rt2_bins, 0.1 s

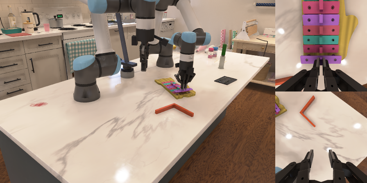R 449 -400 262, 0 0 -100, 50 -86 0, 42. L 478 -52 66, 0 0 -100, 50 87 0, 7. Camera 979 -1115 516, -57 72 -39, 78 62 1

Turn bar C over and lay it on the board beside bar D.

0 128 128 128 128 128 128 130 128 128 125 128 128 128 255
